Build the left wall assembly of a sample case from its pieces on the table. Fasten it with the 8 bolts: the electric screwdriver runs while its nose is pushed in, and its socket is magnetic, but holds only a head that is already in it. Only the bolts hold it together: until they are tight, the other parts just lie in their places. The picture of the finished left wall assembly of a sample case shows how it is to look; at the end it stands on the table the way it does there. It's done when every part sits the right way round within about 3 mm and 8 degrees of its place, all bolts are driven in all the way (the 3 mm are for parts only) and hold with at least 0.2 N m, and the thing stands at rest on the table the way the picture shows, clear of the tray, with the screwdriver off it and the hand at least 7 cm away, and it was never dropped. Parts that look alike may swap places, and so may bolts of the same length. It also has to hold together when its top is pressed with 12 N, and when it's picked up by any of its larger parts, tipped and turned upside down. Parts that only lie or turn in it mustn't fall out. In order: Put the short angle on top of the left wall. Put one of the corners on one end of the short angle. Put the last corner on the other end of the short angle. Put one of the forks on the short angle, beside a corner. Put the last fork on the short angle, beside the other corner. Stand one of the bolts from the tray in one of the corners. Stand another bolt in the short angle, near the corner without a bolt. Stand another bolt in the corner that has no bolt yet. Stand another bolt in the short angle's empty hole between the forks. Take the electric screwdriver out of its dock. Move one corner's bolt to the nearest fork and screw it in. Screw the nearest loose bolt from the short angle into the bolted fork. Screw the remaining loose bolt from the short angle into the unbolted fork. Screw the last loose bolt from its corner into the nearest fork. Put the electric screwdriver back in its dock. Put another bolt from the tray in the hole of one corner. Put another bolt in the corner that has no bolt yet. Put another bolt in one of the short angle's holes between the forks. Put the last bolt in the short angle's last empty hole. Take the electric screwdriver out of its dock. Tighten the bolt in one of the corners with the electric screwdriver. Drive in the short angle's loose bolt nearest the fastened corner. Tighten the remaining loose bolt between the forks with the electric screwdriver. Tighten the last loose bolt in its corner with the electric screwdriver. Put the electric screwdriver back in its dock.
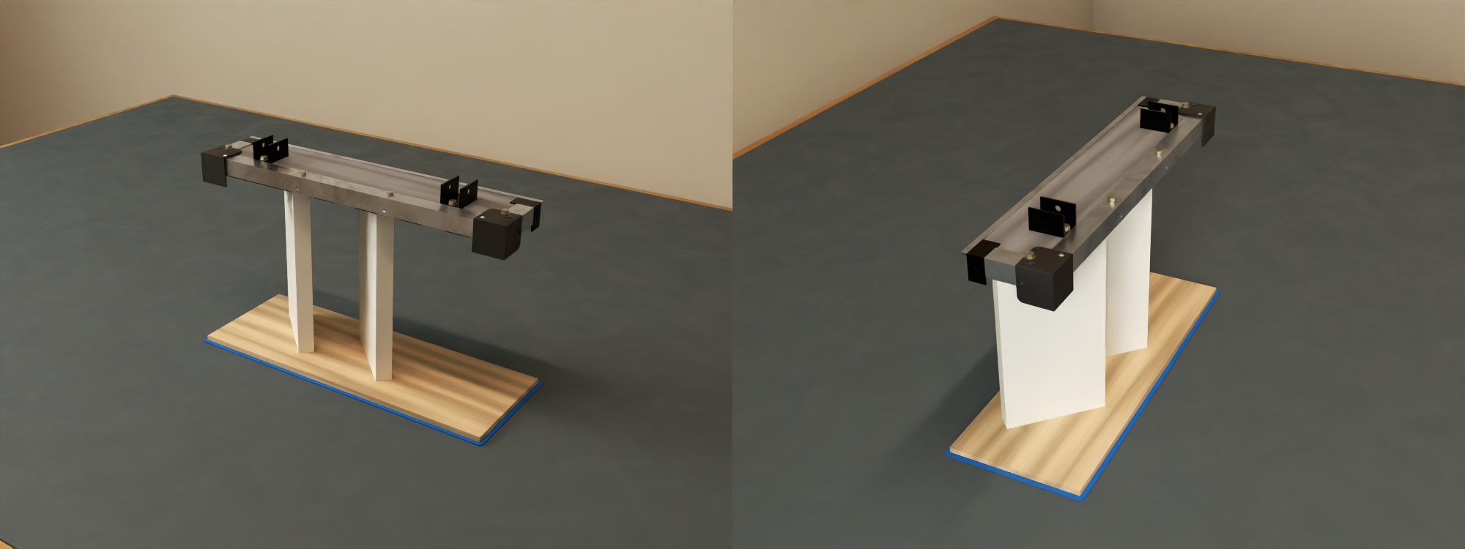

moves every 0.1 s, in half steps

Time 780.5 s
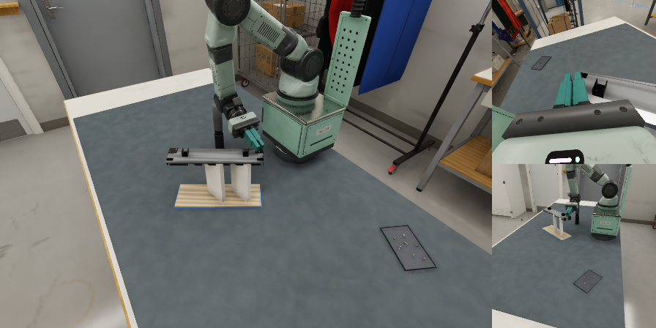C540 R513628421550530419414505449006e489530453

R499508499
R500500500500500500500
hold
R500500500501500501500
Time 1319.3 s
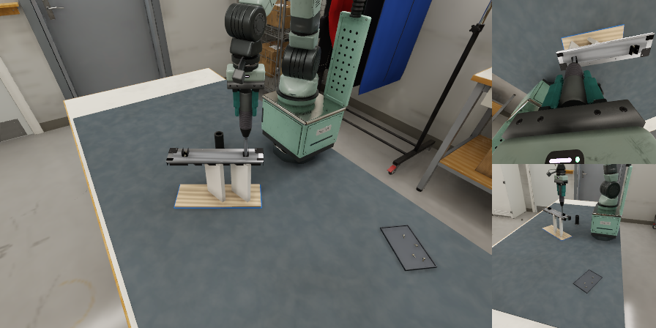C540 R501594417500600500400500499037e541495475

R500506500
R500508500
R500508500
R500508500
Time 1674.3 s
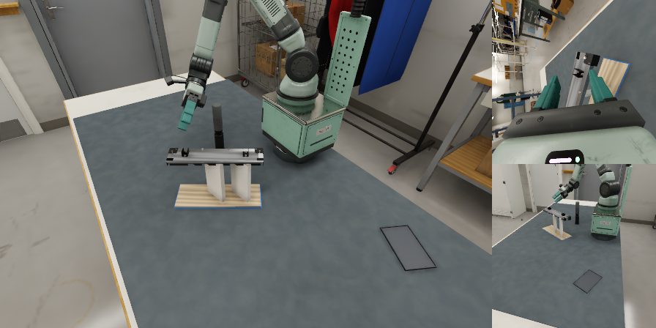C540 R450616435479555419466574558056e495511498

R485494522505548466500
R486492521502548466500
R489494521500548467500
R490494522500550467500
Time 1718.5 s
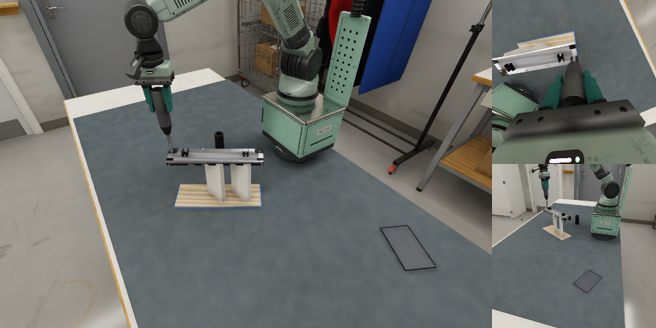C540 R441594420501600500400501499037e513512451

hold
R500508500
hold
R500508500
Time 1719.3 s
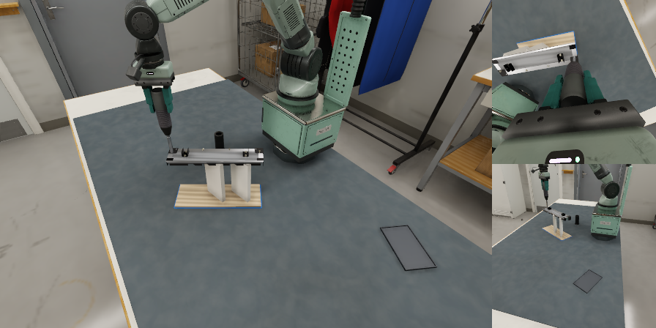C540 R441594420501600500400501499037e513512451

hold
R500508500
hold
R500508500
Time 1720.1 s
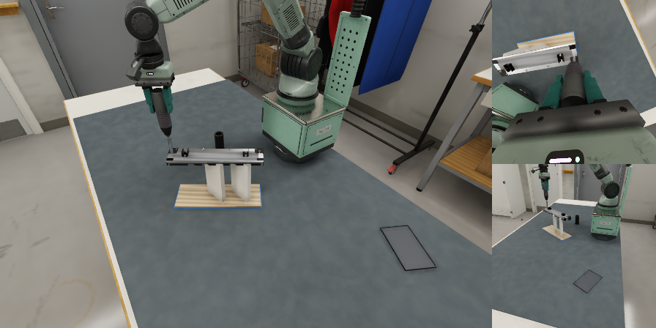C540 R441594420501600500400501499037e513512451

hold
hold
hold
hold
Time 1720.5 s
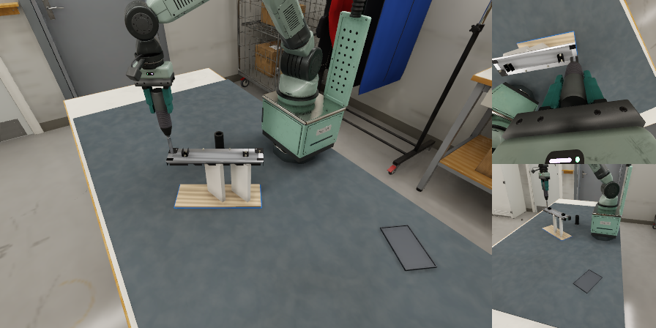C540 R441594420501600500400501499037e513512451

hold
hold
hold
hold
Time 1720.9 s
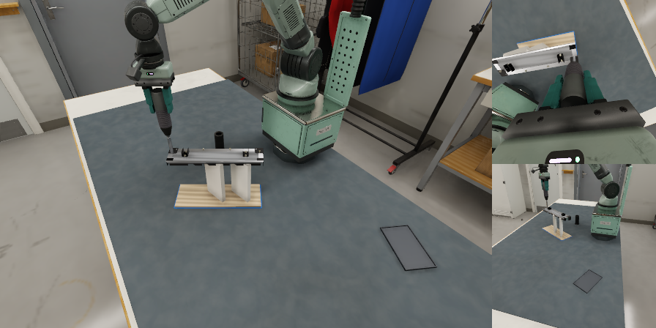C540 R441594420501600500400501499037e513512451

hold
hold
hold
hold
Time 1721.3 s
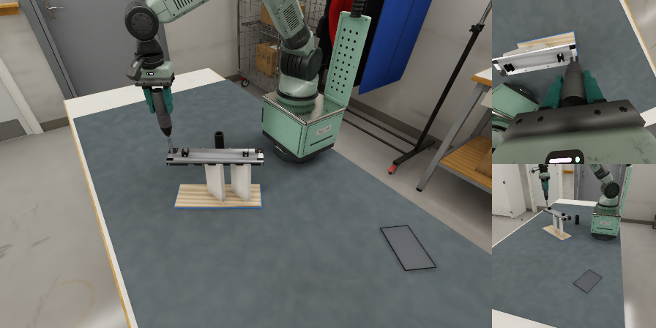C540 R441594420501600500400501499037e513512451

hold
hold
hold
hold
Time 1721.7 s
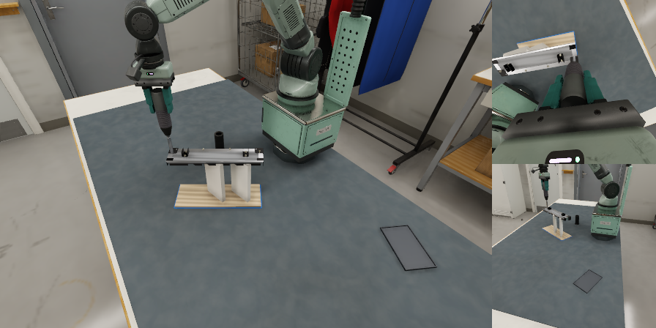C540 R441594420501600500400501499037e513512451

hold
hold
hold
hold
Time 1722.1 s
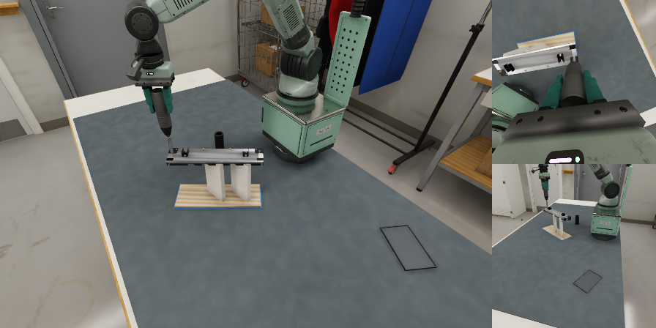C540 R441594420501600500400501499037e513512451

hold
hold
hold
hold
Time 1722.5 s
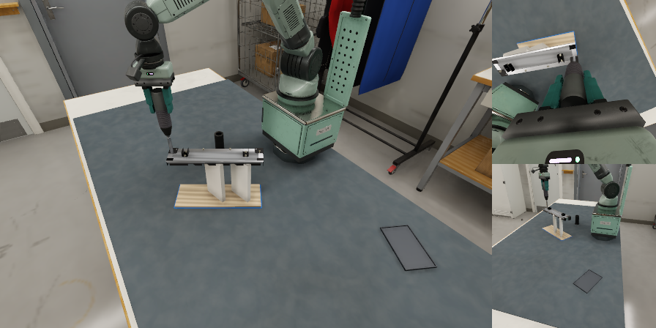C540 R441594420501600500400501499037e513512451

hold
hold
hold
hold
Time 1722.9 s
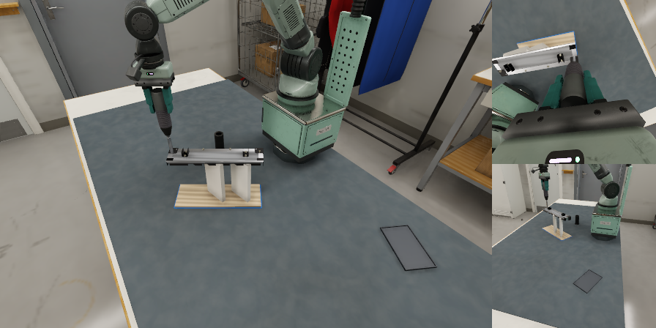C540 R441594420501600500400501499037e513512451

hold
hold
hold
hold
hold
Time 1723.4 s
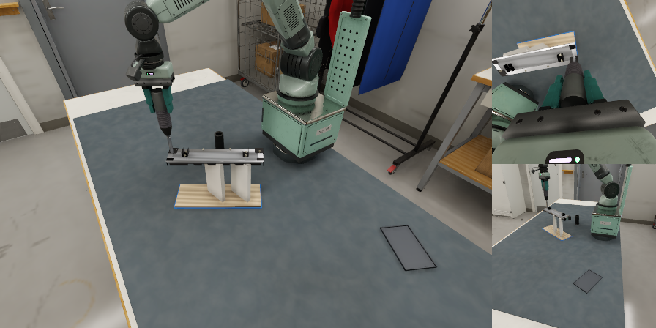C540 R441594420501600500400501499037e513512451

hold
hold
hold
hold
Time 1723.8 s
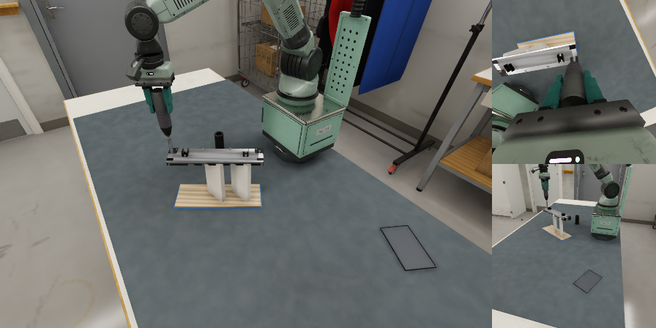C540 R441594420501600500400501499037e513512451

hold
hold
hold
hold
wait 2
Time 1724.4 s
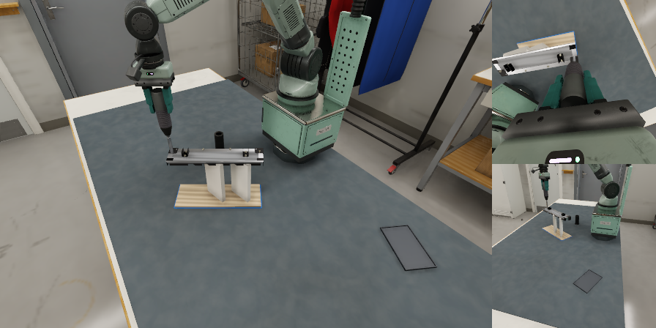C540 R441594420501600500400501499037e513512451

hold
hold
hold
hold
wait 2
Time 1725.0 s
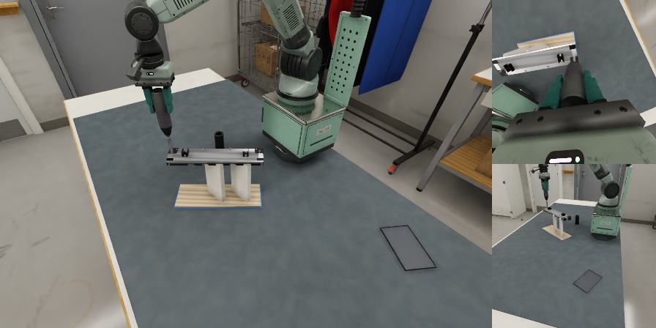C540 R441594420501600500400501499037e513512451

hold
hold
hold
hold
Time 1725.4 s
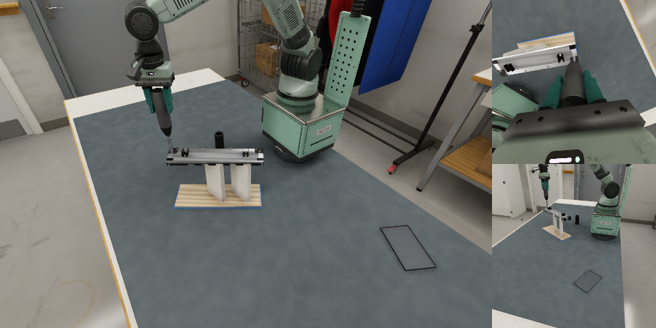C540 R441594420501600500400501499037e513512451

hold
hold
hold
hold
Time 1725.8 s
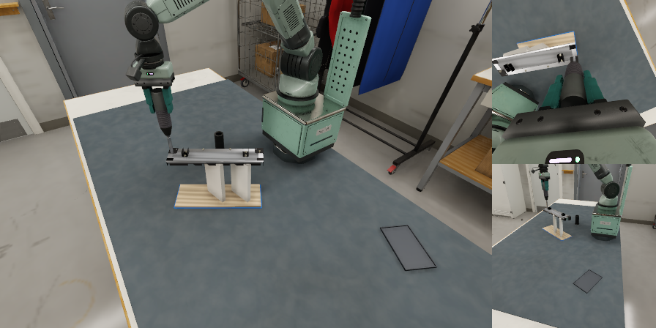C540 R441594420501600500400501499037e513512451

hold
hold
hold
hold
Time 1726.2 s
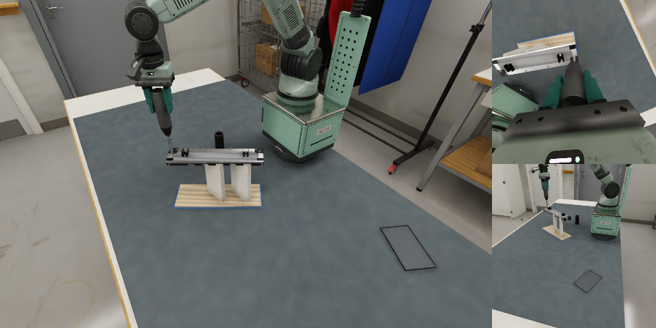C540 R441594420501600500400501499037e513512451

hold
hold
hold
hold
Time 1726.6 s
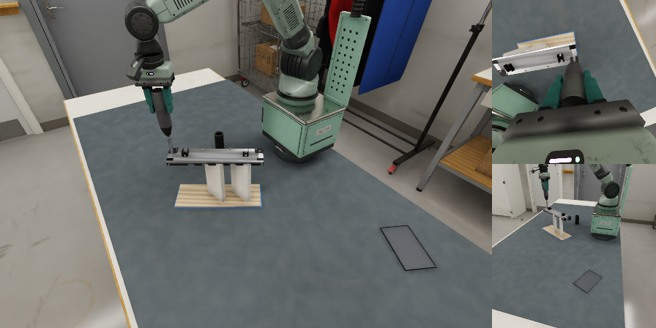C540 R441594420501600500400501499037e513512451

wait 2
R501500501
R501490501
R500472500
R504454502
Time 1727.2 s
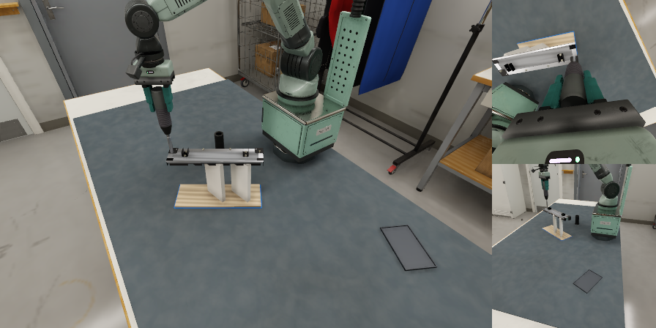C540 R441593421500600500400500499037e513512451

R531452504
R563470510
R584488510
R589494512500502500500
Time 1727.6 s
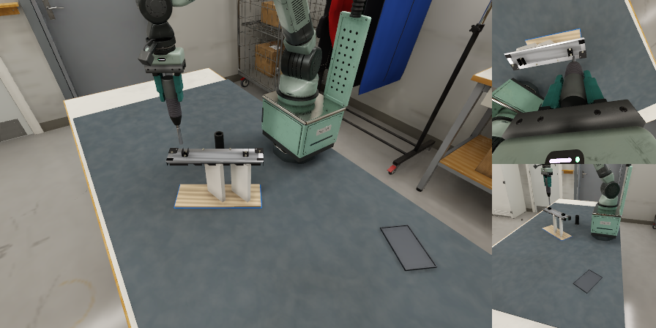C540 R451586422500600500400500499037e522505457

R576496510
R555496510
R535498506
R524502503
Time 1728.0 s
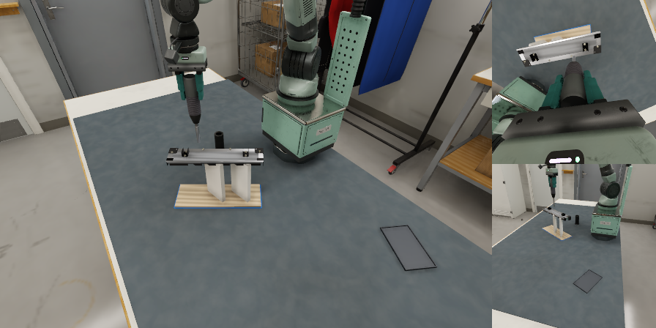C540 R464586424500600500400500500037e530500463

R511504501
R506504500
R500502500
hold
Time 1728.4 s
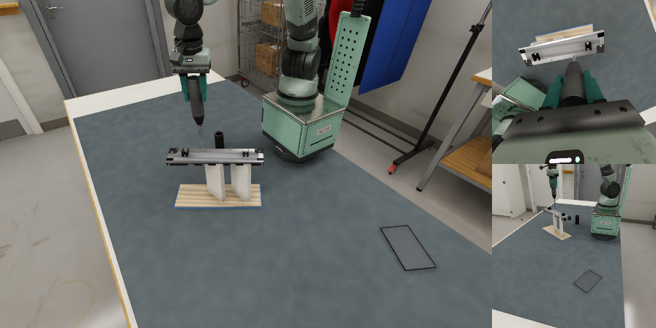C540 R466587424500600500400500500037e531500464

hold
hold
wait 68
R503502500
R507506502
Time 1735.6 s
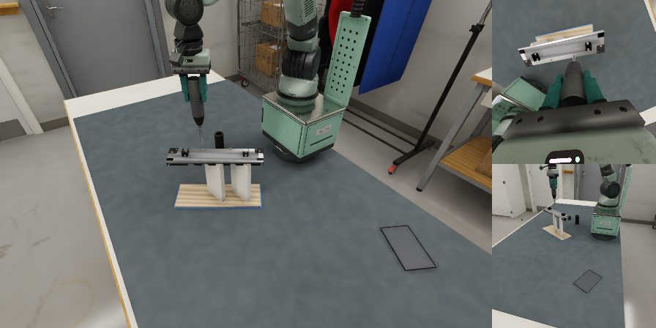C540 R466588424500600500400500500037e531500463

R511508501
R511508501
R510512499
R510516502
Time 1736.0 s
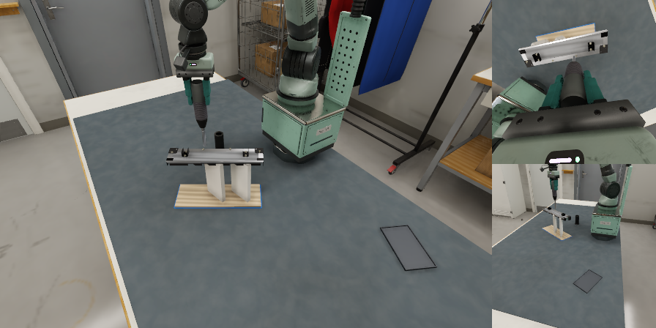C540 R468590424500600500400500500037e532500464

R508516500
R503512500
R500508500
R500504500
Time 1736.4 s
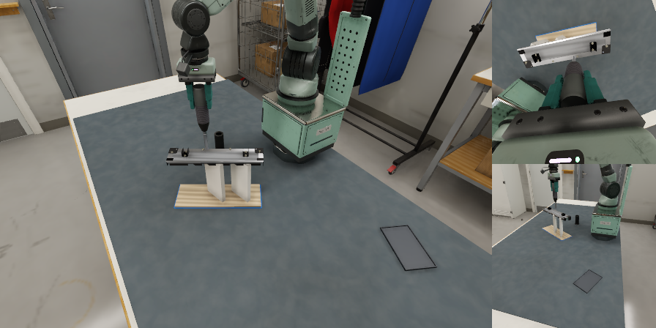C540 R469593424500600500400500500037e532500463

R497500500
R494498500
R493496501
R493496501
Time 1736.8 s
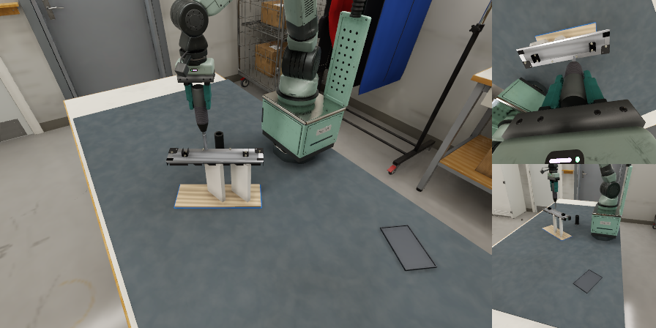C540 R468593424501600500400501500037e531500463

R494498500
R494498500
hold
hold
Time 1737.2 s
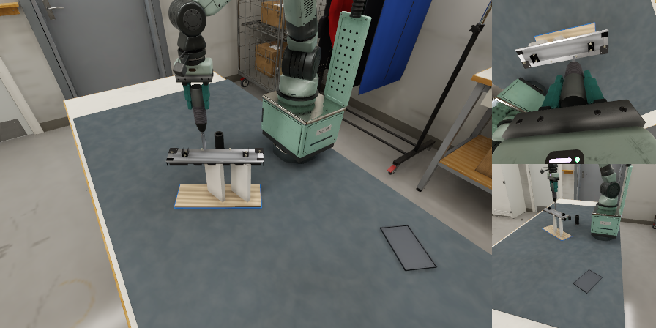C540 R467593424501600500400501500037e530500462

R499498499500500503500
hold
R500496500
R500494500
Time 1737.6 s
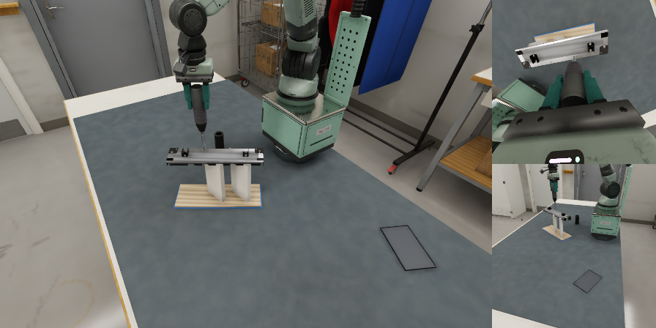C540 R467593424500600500400500500037e531500462

R503492500
R501490499
R497490500
R493494501
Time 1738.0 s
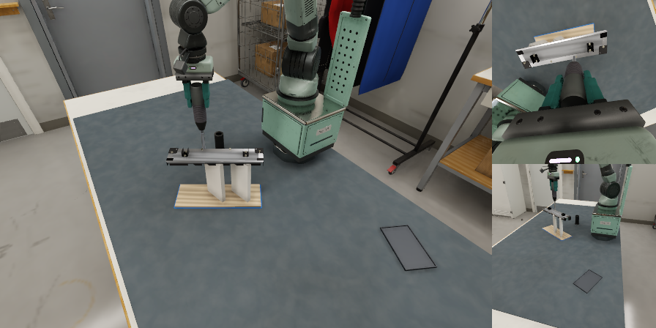C540 R467592424499600500400499500037e531500463

R490498501
R492500500
R494500500
hold
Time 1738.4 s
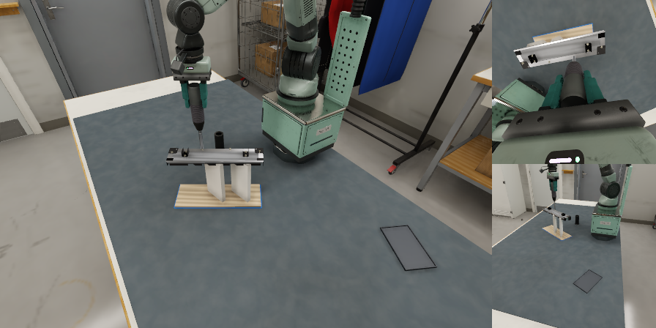C540 R465592424500600500400500500037e530501462

hold
hold
hold
hold
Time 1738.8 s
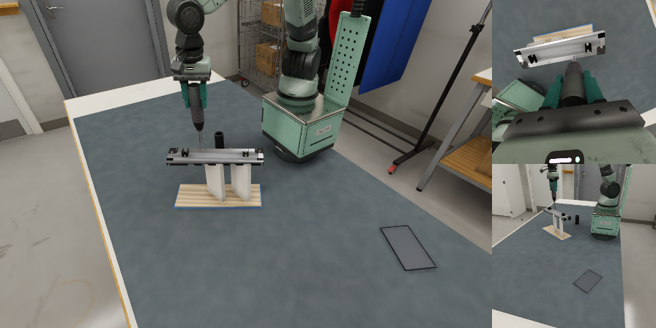C540 R465592424500600500400500500037e530501462

hold
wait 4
R500500500
hold
R500502500
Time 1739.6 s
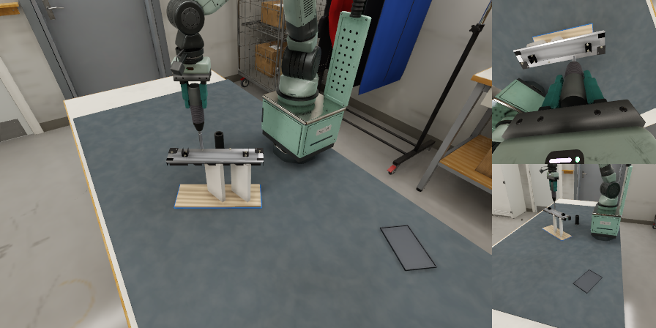C540 R465593424500600500400500500037e530501462

R501500499501500499500
R504500499500500497500
hold
R503500497
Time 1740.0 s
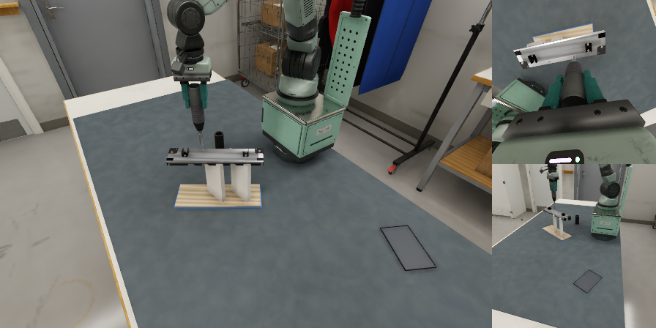C540 R465593424500600500400500500037e530501462

R502500496
R500500497
R499498499
R496498498
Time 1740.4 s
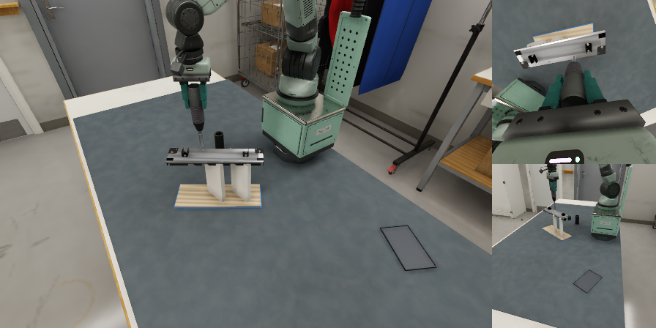C540 R465593424500600501400500500037e530501461

R497498500
R499498501
R498498504
R498498504
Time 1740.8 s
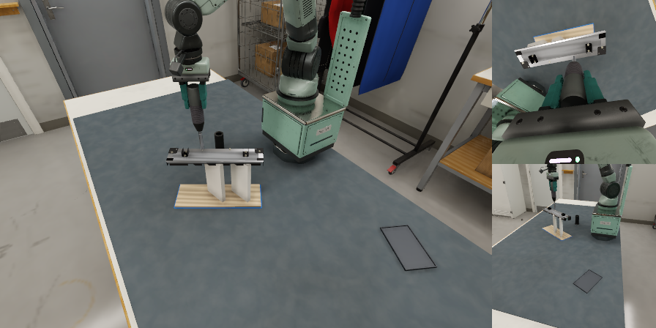C540 R465593424501600500400501500037e529501461

R500498503
R503498503
hold
R504498502
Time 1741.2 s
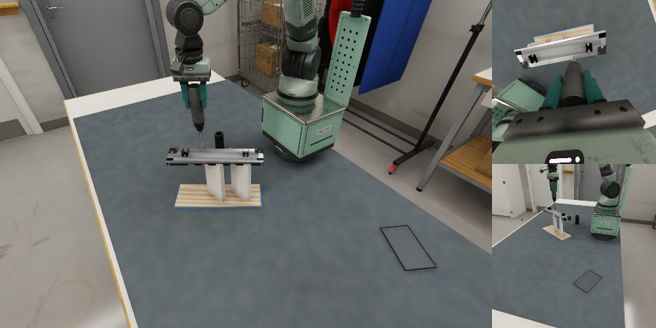C540 R465593424501600499400501500037e530501462

R503500500
R503500497
hold
R499500499
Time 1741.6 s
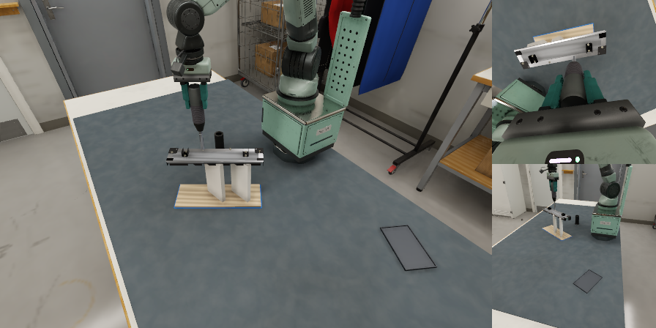C540 R465593424500600500400500500037e530501462

hold
hold
hold
R500498500
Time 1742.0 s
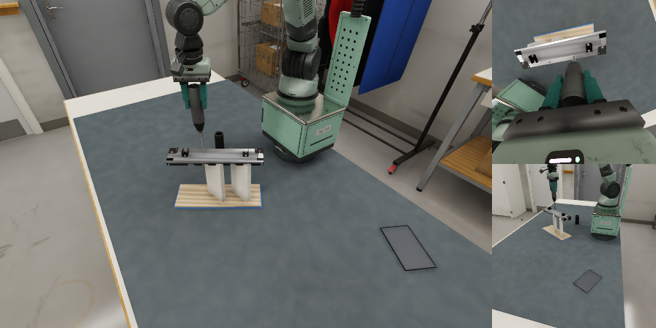C540 R465593424501600500400501500037e530501461

hold
hold
hold
hold
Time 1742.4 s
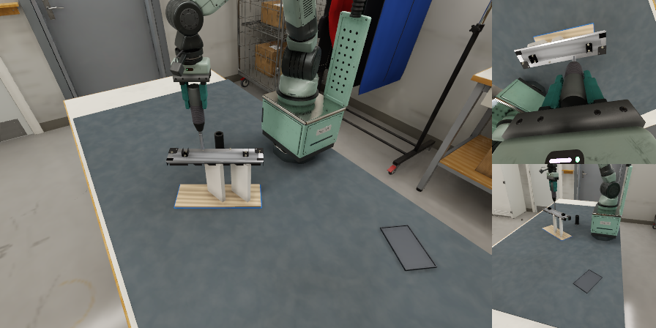C540 R465593424501600500400501500037e530501461

hold
Re491498511
hold
hold
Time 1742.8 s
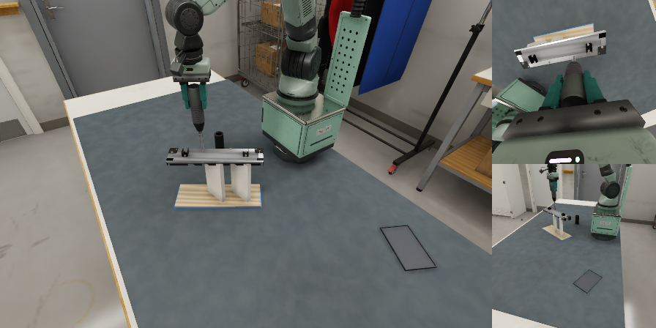C540 R465593424501600500400501500037e529501463

hold
hold
hold
hold
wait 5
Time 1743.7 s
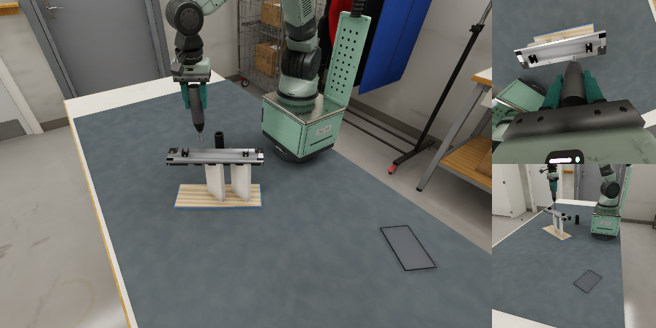C540 R465593424501600500400501500037e529501463

hold
hold
hold
hold
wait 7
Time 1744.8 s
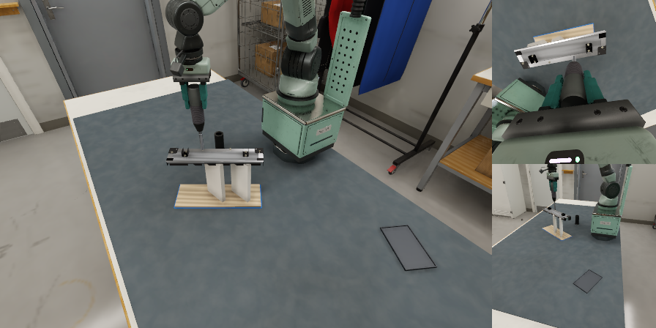C540 R465593424501600500400501500037e529501463

hold
hold
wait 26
R500500500
R500502500
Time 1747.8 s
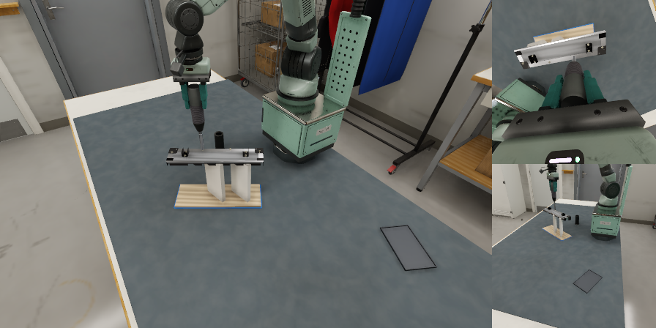C540 R465593424501600500400501500037e529501463

R501504499
R501508499
hold
R501508501
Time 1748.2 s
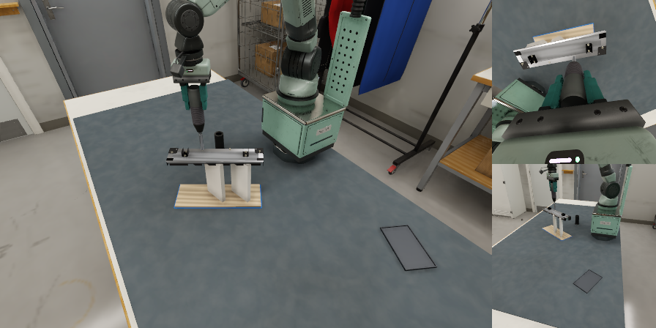C540 R465594424500600500400500500037e528501462

hold
hold
R501508499
hold
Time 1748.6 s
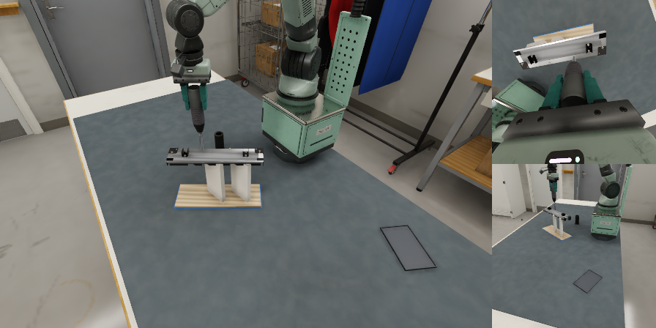C540 R465594424500600500400500500037e528501462

hold
R501506501
R501508501
hold
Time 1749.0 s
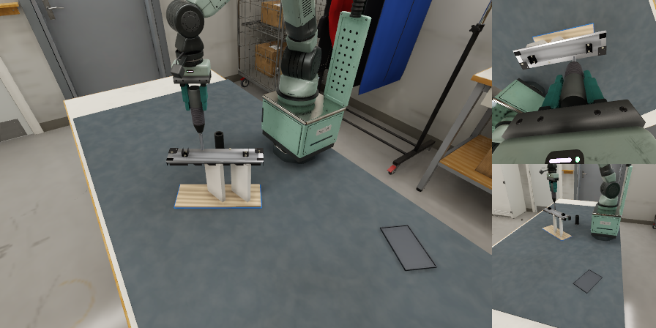C540 R465594424500600500400500500037e528501462

hold
hold
hold
R500508500
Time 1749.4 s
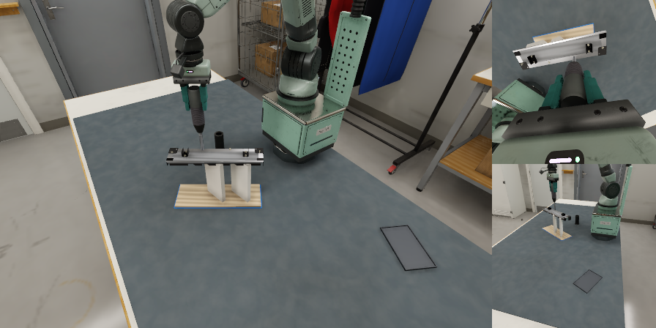C540 R465594424500600500400500500037e528501462

hold
hold
hold
hold
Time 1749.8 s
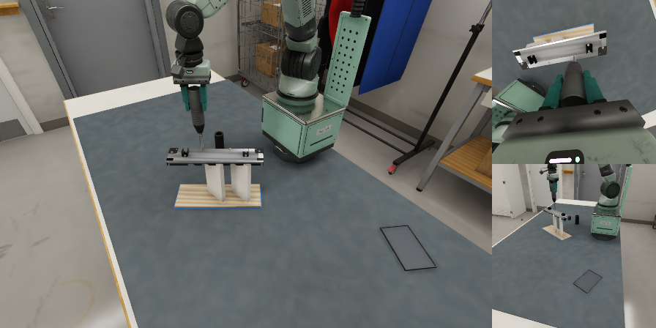C540 R465595424501600500400501500037e528501462

hold
hold
hold
R500506500
